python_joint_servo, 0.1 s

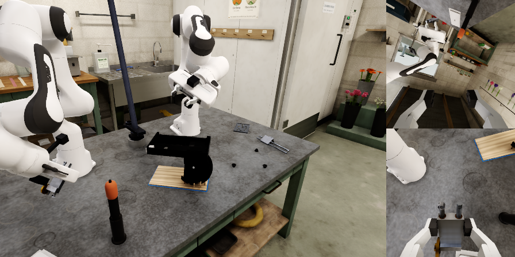R joints -20 -2 -7 141 18 80 26, 378 -460 208, -39 56 -74, 87 48 -10, 37. L joints 35 -8 1 132 97 43 -93, 487 -46 410, 14 -93 -33, 87 27 -41, 49. Camera 1133 -550 649, -69 60 -41, 65 76 2
right.servo_j([-0.357, -0.035, -0.130, 2.464, 0.316, 1.400, 0.451])
right.gripper.move(0.037)
left.servo_j([0.616, -0.148, 0.016, 2.297, 1.699, 0.743, -1.619])
left.gripper.move(0.049)

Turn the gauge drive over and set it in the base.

right.servo_j([-0.334, -0.005, -0.113, 2.399, 0.445, 1.549, 0.526])
right.gripper.move(0.000)
left.servo_j([0.614, -0.119, 0.002, 2.275, 1.758, 0.831, -1.715])
